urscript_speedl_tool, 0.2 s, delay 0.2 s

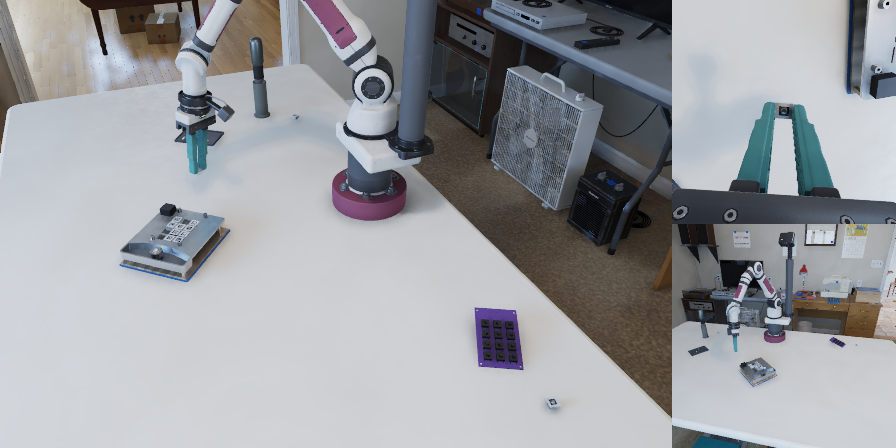R -313 636 1104, -11 99 -3, -55 -8 -83, 16. Camera 721, 0 59 81, 100 0 0

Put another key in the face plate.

speedl(in_tool([0.098, 0.185, 0.016, -0.03, 0.00, -0.35]), a=5)
rq_move(225)
